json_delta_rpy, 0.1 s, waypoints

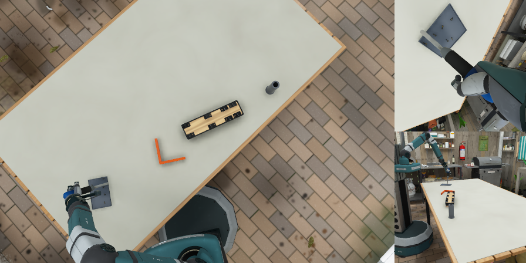R 466 472 161, 86 26 -44, -51 48 -71, 0, tips 36 62 103, 20 35 71, 5 35 70. Base. Camera 432 -86 1386, 11 -3 -99, -22 -98 1

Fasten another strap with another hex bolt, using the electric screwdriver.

{"arm": {"position": {"x": -14.6, "y": 29.3, "z": -20.4}, "rotation": {"roll": -7.2, "pitch": 2.0, "yaw": 5.9}, "thumb": {"thumb_x": -1.6, "thumb_y": 3.6, "thumb_z": -1.8}, "index": {"index_x": 2.0, "index_y": 9.8, "index_z": -14.1}, "middle": {"middle_x": 1.1, "middle_y": 9.0, "middle_z": -17.9}}, "base": {"forward": -0.1, "left": 0.0, "turn_left": 0.1}}
